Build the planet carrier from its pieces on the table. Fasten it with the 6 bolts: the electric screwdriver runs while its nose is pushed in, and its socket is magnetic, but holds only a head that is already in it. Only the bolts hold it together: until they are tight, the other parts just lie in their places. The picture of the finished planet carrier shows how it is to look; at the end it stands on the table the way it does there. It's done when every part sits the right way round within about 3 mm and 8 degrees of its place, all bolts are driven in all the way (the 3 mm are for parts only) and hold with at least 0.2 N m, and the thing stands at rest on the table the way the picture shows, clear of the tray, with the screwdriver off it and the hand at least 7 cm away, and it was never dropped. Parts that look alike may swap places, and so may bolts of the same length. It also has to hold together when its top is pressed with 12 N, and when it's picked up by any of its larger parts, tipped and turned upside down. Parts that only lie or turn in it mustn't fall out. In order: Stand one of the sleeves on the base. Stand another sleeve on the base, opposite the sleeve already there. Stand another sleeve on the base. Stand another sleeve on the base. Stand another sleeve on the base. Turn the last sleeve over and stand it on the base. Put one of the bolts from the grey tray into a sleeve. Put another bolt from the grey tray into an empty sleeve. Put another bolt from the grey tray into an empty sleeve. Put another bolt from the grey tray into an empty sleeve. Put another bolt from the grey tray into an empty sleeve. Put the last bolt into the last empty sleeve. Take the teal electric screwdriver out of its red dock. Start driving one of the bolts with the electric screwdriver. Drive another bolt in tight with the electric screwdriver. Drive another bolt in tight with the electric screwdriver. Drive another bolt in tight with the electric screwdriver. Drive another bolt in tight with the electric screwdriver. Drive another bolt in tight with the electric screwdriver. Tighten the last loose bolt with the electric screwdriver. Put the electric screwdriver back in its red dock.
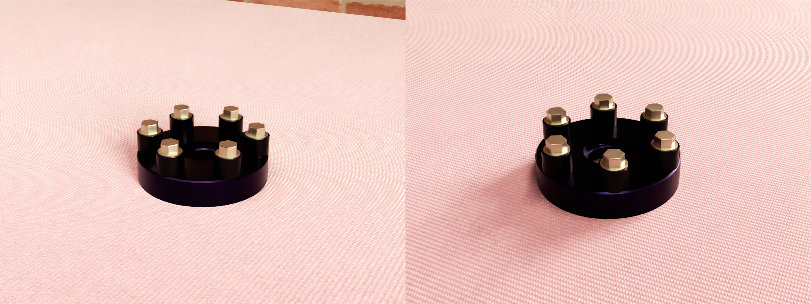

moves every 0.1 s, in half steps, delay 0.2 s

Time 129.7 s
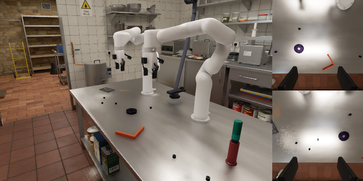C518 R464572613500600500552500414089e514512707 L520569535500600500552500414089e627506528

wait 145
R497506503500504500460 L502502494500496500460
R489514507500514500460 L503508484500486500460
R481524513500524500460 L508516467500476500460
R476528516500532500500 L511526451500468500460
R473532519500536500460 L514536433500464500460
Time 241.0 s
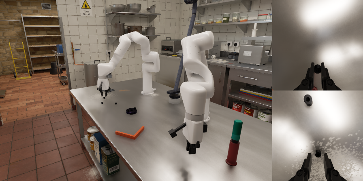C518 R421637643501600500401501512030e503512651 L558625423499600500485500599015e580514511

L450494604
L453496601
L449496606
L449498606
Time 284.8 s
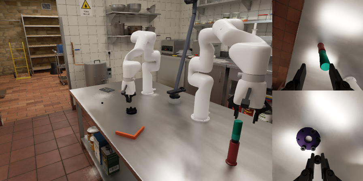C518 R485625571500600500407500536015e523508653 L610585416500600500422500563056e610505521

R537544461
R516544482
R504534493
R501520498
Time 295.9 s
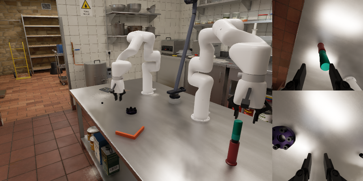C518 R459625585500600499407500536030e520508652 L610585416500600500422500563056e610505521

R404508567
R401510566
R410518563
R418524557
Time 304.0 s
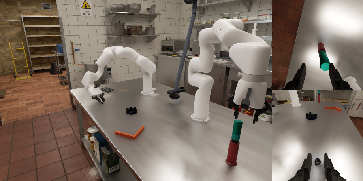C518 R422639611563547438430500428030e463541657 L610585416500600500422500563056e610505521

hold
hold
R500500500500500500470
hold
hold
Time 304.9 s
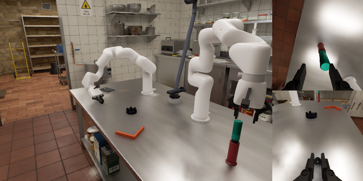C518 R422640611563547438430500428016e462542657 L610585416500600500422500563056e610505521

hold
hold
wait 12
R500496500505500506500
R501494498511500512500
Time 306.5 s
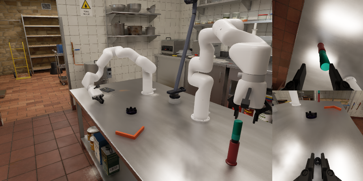C518 R422640611563547438430500428015e462542657 L610585416500600500422500563056e610505521

R503494497519500518500
R506496495526500525500
R504496493527500529500
R503496497529500530500e561448470
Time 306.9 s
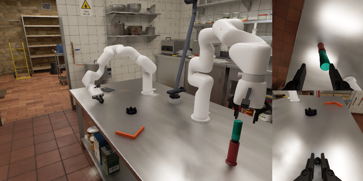C518 R422639611560555442430500429015e466537655 L610585416500600500422500563056e610505521

R505498497529500528500
R504496493529500528500
R504498495531500530500
R505500497531500530500
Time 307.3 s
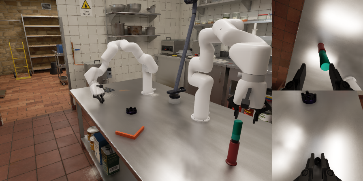C518 R423639610544578456430500429015e481525649 L610585416500600500422500563056e610505521

R506500495529500530500
R503500497529500528500
R503502497529500528500
R504502495531500530500
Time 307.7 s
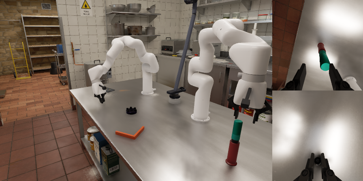C518 R424639609529591471430499429015e489520647 L610585416500600500422500563056e610505521

R505504497531500530500
R506504495531498530500
R502506499529500528500
R504508495529500528500e541506462
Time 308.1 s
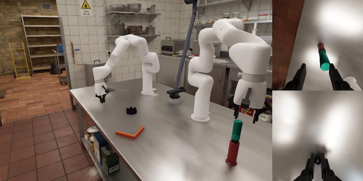C518 R424639608509599491430499429015e498516645 L610585416500600500422500563056e610505521

R503508497528500525500
R503508497523500522500
R500504500516500517500
R501504498511500512515
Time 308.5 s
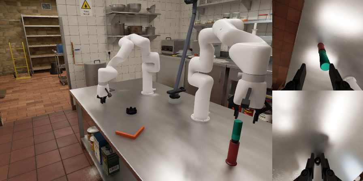C518 R425640608490599510430500428015e506517638 L610585416500600500422500563056e610505521

R500502500506500506507
hold
hold
hold
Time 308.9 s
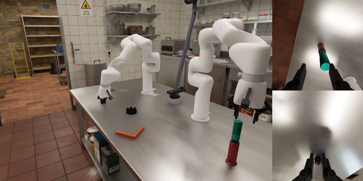C518 R425641608481596518430500429024e510519634 L610585416500600500422500563056e610505521

hold
hold
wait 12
R500498500495500494500
R500498500487500488500
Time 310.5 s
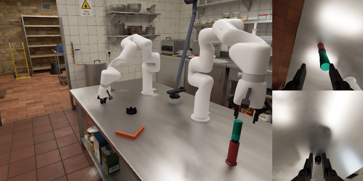C518 R425641608480596519430500429023e510519634 L610585416500600500422500563056e609505521

R497496503479500481500
R499498502474500475500
R496496501473500473500
R498496501471500470500
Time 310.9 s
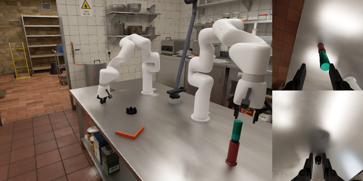C518 R425641608488599511430500428023e506517638 L610585416500600500422500563056e609505521

R495496503469500470500
R495496503471500472500
R496496501471500472500e461514511
R498498501469500470500
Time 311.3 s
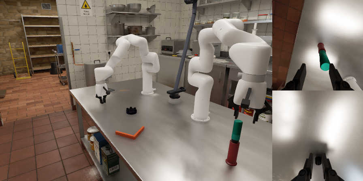C518 R424640609508599492430500429023e498516644 L610585416500600500422500563056e609505521

R495496503469500470500
R496498505471500470500
R497498503471500470500
R496500505471500470500
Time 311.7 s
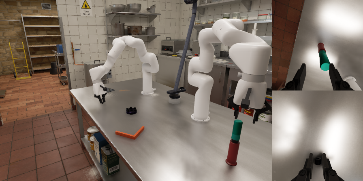C518 R424639609528592473430500429023e489520647 L610585416500600500422500563056e609505521

R494500505469500470500
R494502505469500470500
R494504506471500470500
R494504506471500472500
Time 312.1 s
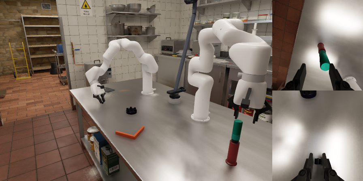C518 R423639609545577456430500428022e478526650 L610585416500600500422500563056e609505521

R496502505474500475500
R496504507478502477500
R497502503482500482500
R498504506487500488500
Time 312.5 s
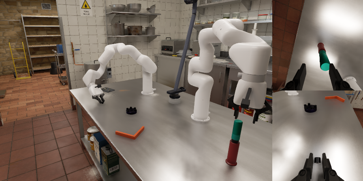C518 R422640611560556442430500428023e465538656 L610585416500600500422500563056e609505521

hold
hold
hold
R500500500501500498477
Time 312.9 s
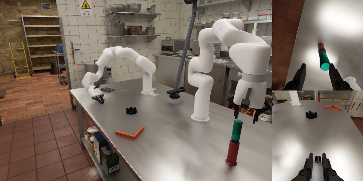C518 R422640611563547438430500428023e462542657 L610585416500600500422500563056e609505521

hold
R500500500500500500500
hold
hold
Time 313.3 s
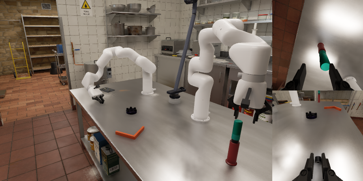C518 R422640611564546438430500428016e462542657 L610585416500600500422500563056e609505521

hold
hold
hold
hold
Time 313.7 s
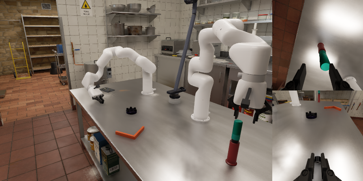C518 R422640611563547438430500428015e462542657 L610585416500600500422500563056e610505521

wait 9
R500496500
R500484500
R502470499502500501500
R511454491510502503500
R523448478519502506500e553438478
R537452461528502511500
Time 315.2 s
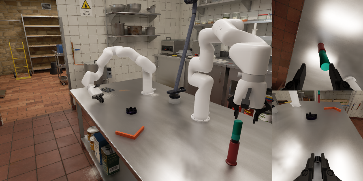C518 R422637611563547438430500428015e463540658 L610585416500600500422500563056e610505521

R547466454534504510500
R552478453538506512500 L500500500
R552482453538506514500
R554488452538506514500
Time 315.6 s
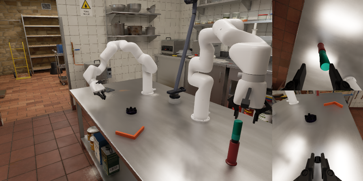C518 R429628604559561446428509431015e476527653 L610585416500600500422500563056e610505521

R556494452538508514500
R557496448537508515500
R557496450537508517500
R557496450537508517500
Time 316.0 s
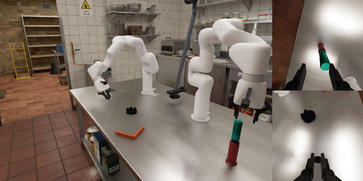C518 R440625595550578462423519439015e491517650 L611585416500600500422500563056e610505521

R557498450537510517500
R561500450537510517500
R559500449534510519500
R558500447534510519500
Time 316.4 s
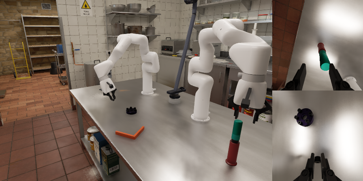C518 R452625585538591481417524450015e502513649 L611585416500600500422500563056e610505521

R557504448534510519500e532508464
R557506448533510521500
R555506450533510522500
R554506452533510522500
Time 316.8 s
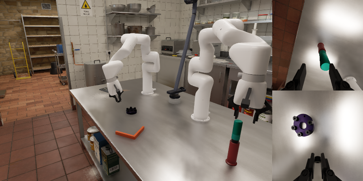C518 R464625574524597502410523463015e509513644 L611585416500600500422500563056e610505521

R557506450533510522500
R557508448531510522500
R557510448530510524500
R554514452530510524500
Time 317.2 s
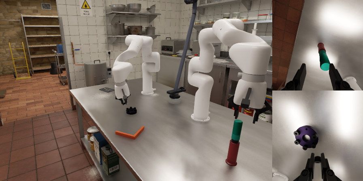C518 R475626564509597523405515474015e515518634 L611585416500600500422500563056e610505521

R546522458527510523500
R532532470518506516500
R518538481510504507500
R507534492505502504500
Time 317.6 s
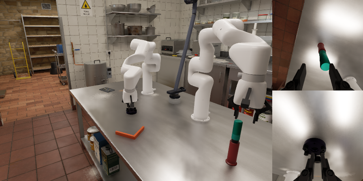C518 R487629554496591542401503483015e520529621 L610585416500600500422500563056e610505521

R501524498 L500500500
R501510498
hold
hold
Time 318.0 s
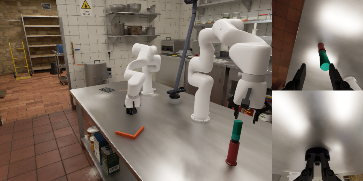C518 R489636552493588547401500485015e521535615 L611585416500600500422500563056e610505521

hold
hold
R500500500
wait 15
R500504500
R500506500
R500508500
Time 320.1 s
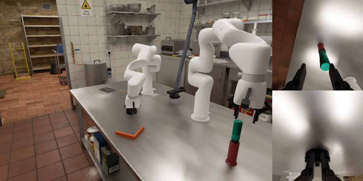C518 R489636552493588546401500485015e521535615 L610585416500600500422500563056e610505521

R500504500
R500504500
R500502500500500500515
R500502500500500500506
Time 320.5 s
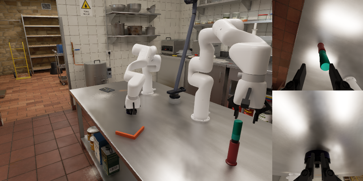C518 R489637552493588546401500485015e521536615 L610585416500600500422500563056e610505521

hold
hold
hold
hold
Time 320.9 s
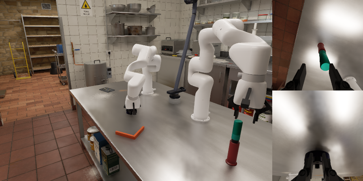C518 R489638552493588546401500485021e521536615 L610585416500600500422500563056e610505521

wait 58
R500492500
R500480500
R499462504
R496450513498500499500e508470521
R489448536497502497500
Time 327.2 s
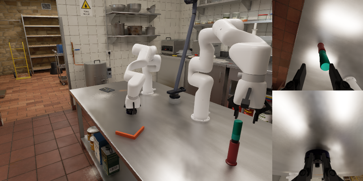C518 R489636552493588546401500485021e521535615 L610585416500600500422500563056e610505521

R481456563496504493500
R469468589495508488500
R464476600493510483500
R464486600489512480500
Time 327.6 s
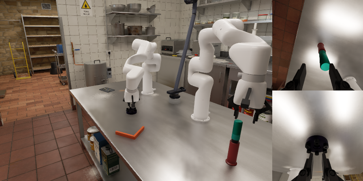C518 R487626559495589545401502486021e522526623 L610585416500600500422500563056e609505521

R464492604487512475500
R465494600485514474500
R467496601485516473500
R467496596485516473500
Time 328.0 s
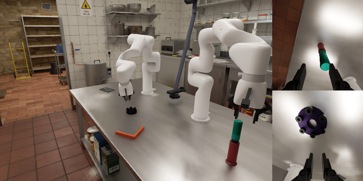C518 R479623580511592538401515493021e517514639 L611585416500600500422500563056e609505521

R463496602486518471500
R463498602486518471500
R462500604485518473500
R461502601485520474500
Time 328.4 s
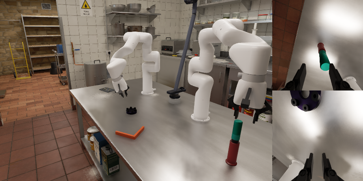C518 R472622600533591526406534502021e512509652 L610585416500600500422500563056e609505521

R461502601484522476500
R461502601482524482500
R462504605480526492500
R463504602480526504500
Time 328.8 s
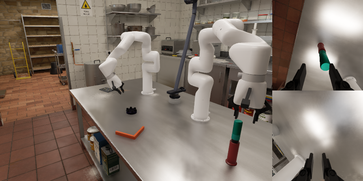C518 R464622621552585510415551510021e508508658 L610585416500600500422500563056e609505521

R464506604483524514500
R460504603485522523500
R463504602488520526500
R462504604489518528500
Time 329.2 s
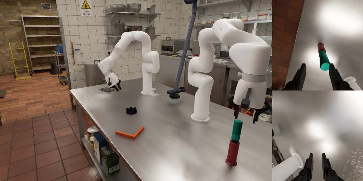C518 R456623643551585488417553517021e508506667 L610585416500600500422500563056e609505521

R462504604489518530500
R461504601489516530500
R455502606489516530500
R455502599489514530500
